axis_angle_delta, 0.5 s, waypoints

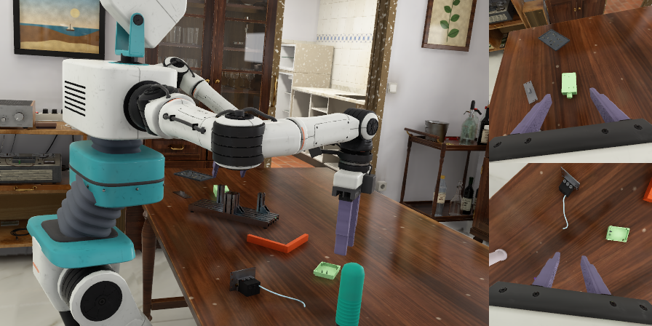R 342 -539 908, 0 0 -100, 87 50 0, 50. L 555 242 862, 21 60 -77, 95 -32 1, 93. Base. Camera -438 -1248 1292, 57 80 -21, 82 -57 7

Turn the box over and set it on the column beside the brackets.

right position: 0.0 0.1 0.0; rotation: 0.67 0.75 -0.04 0.4; gripper: 5.0
left position: 0.1 2.7 -4.7; rotation: 0.68 -0.03 -0.73 7.3; gripper: 9.8
base: 0.0 0.0 0.0
